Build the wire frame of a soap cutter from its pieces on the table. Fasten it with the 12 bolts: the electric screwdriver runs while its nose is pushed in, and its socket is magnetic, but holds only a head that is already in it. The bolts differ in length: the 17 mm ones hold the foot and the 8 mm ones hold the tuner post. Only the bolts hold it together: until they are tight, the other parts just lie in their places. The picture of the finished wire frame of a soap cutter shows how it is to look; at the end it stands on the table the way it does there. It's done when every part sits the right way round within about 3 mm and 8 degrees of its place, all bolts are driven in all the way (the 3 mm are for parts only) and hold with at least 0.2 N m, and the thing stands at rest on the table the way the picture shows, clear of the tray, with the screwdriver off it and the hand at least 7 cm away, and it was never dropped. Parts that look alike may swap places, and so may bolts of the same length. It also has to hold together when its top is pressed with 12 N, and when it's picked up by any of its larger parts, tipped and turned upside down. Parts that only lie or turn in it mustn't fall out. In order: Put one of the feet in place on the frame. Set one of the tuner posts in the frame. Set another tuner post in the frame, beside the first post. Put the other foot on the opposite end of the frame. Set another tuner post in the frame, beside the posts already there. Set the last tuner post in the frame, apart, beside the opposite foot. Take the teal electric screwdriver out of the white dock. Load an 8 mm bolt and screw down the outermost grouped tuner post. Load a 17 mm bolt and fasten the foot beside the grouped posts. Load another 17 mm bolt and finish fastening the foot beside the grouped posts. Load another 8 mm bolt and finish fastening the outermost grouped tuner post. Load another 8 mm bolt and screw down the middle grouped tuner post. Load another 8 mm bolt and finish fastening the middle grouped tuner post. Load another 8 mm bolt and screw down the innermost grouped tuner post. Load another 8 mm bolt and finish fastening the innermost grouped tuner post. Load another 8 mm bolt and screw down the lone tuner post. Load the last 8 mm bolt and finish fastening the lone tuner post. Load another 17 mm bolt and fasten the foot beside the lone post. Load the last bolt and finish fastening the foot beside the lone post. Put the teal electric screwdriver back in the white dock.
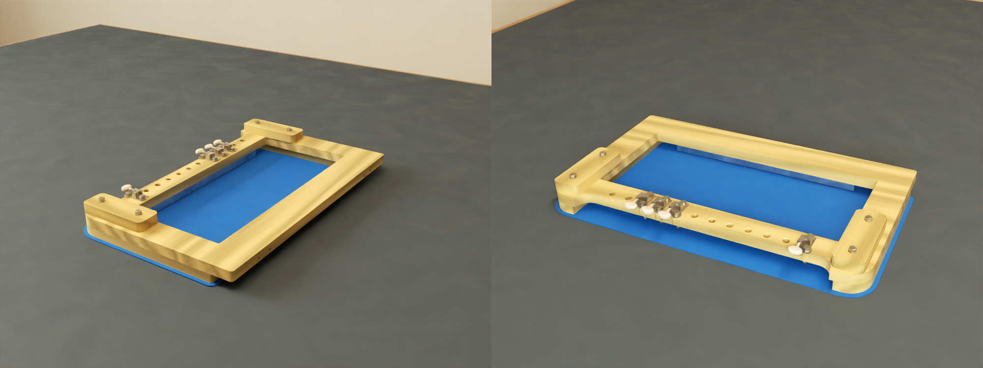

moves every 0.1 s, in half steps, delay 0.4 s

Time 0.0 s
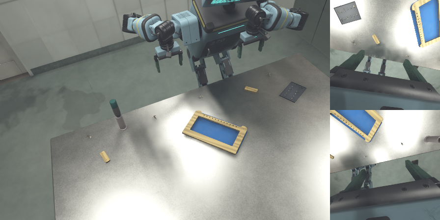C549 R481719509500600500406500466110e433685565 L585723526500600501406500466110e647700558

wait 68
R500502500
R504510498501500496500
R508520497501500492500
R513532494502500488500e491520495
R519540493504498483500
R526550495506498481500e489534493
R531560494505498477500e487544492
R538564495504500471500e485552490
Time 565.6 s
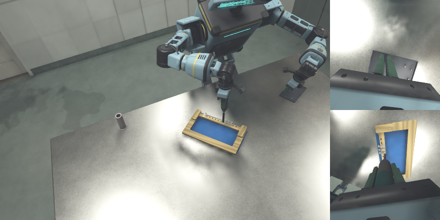C549 R547758473501600499460499408036e478701510 L646798527475594523567500574008e696747582

hold
hold
hold
hold
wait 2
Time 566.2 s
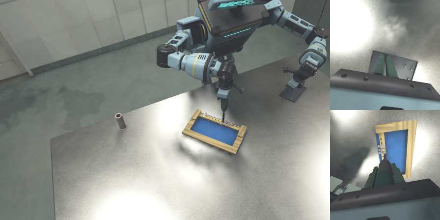C549 R547758473501600499460499408036e478701510 L646798527475594523567500574008e696747582

hold
hold
hold
hold
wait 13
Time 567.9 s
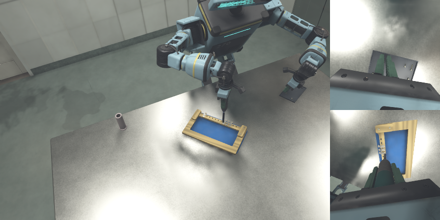C549 R547758473501600499460499408036e478701510 L646798527475594523567500574008e696747582

hold
hold
hold
hold
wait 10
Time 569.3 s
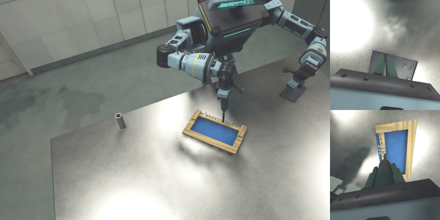C549 R547758473501600499460499408036e478701510 L646798527475594523567500574008e696747582

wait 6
L500502500
R502500500
R502502500 L500506500
R502502502 L500510500
R500502502 L500512500
R500502502 L498512500
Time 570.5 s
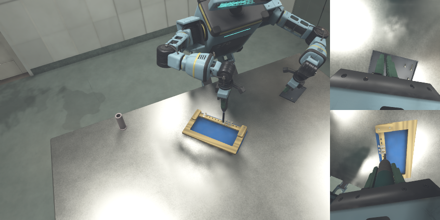C549 R547758473501600499460499408036e478701510 L646798527475594523567500574008e696747582

R498504500 L498510500
R500504500 L498508500
R500502500
hold
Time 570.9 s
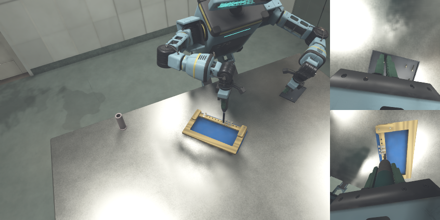C549 R547759473501600499460499408036e478701510 L646800527475594523567500574008e696748582

R500500500
R500500500 L500504502500502500493
hold
L500504502500500500500
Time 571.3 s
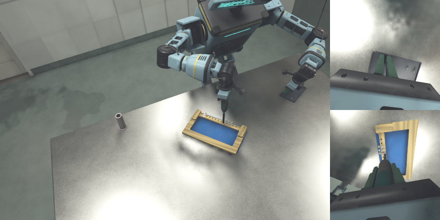C549 R547760473501600499460499408036e478702510 L646801527475594523567500574007e695749582

hold
R500498500
hold
hold
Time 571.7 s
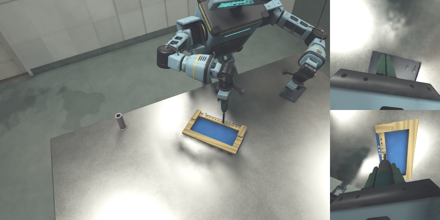C549 R547760473501600499460500408036e478702509 L646801527475594523567500574002e695749582

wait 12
R502500500 L500500500
L500494500
R502500498 L500480500
R502500500 L500466500500496500500
R500500500 L492458497504482499500
L481458492508468499500
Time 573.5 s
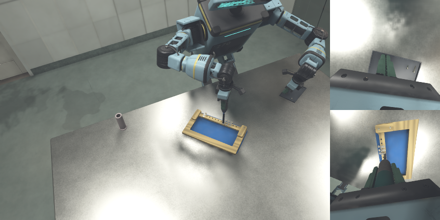C549 R547760473501600499460500408036e478702509 L646801527475594523567500574002e695749582

L468466486514450498500
L460478483520436497500e490494481
L451486478526422497500
L446488475528414498500
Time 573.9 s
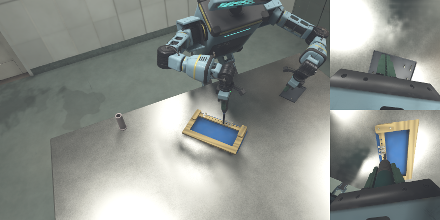C549 R547761473501600499460500408036e479702509 L645795526474594523563499578002e696747582

L442488475532410498500
L445490477534412500500
L445490479536416501500e484502484
L447492479538418501500
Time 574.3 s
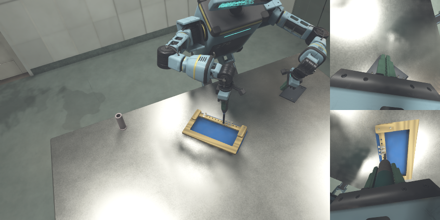C549 R547761473501600499460500408036e479702509 L637789523466591521522486596002e694746578

L447490479540420501500
L445488479545418502500
L445486477549418504500e484502482
L443486477551418506500
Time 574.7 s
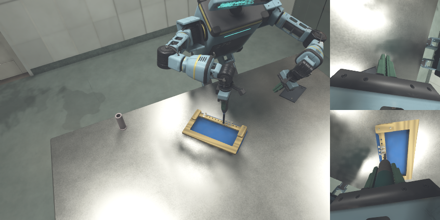C549 R547761473501600499460500408036e479702509 L623787517452586517455459579002e689747573

L447488477551422506500
L449490476551428506500
L449490476555428507500
L445486477558428509500e480498482
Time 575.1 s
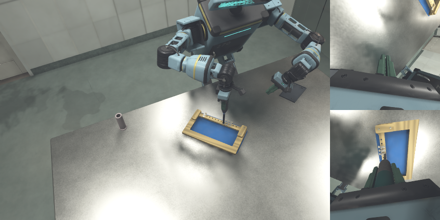C549 R547761473501600499460500408036e479702509 L613785513443581514425441532002e685748570

L446486475562428508500
L446484475564430510500
L447488477564434510500
L449490478560440510500
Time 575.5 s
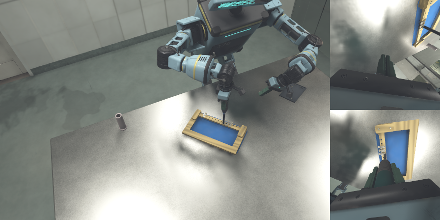C549 R547761473501600499460500408036e479702509 L600782507432572510432441457002e680749565

L443492479554448511500
L437496484546456510500e471500481
L438502490533470506500
L447504497519484504500
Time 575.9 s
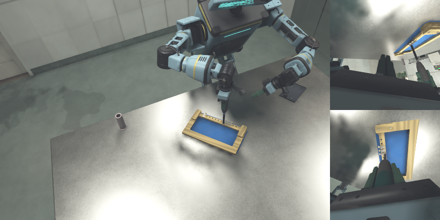C549 R547761473501600499460500408036e479702509 L588779502423564505469471409002e674749561

L458506501
L472506500
L484504500
hold
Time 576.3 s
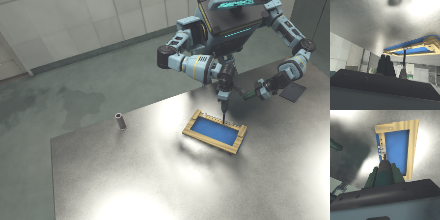C549 R547761473501600499460500408036e479702509 L577778499419559502496497400002e669749558

hold
hold
hold
hold
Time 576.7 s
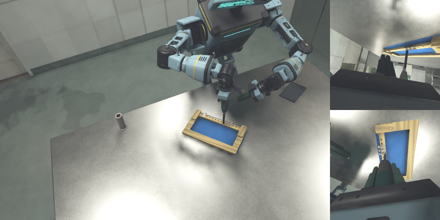C549 R547761473501600499460500408036e479702509 L570780499418558502498500400002e665750556

hold
hold
hold
hold
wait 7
